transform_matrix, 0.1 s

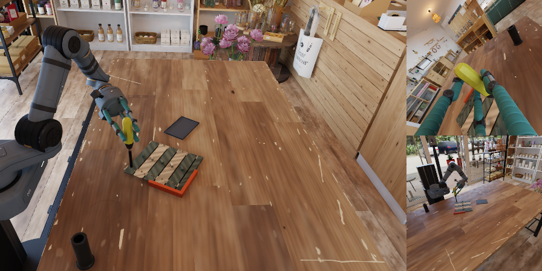R 466 121 171, 48 -84 -25, -87 -50 0, 45. Base. Camera 590 -722 802, 11 79 -60, 99 -9 6
matrix: 0.121 -0.868 0.482 0.466 -0.214 -0.497 -0.841 0.121 0.969 -0.001 -0.246 0.171; gripper: 0.045
base: 0.000 0.000 0.000

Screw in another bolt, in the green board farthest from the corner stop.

matrix: 0.123 -0.867 0.483 0.465 -0.215 -0.498 -0.840 0.121 0.969 0.000 -0.247 0.170; gripper: 0.030
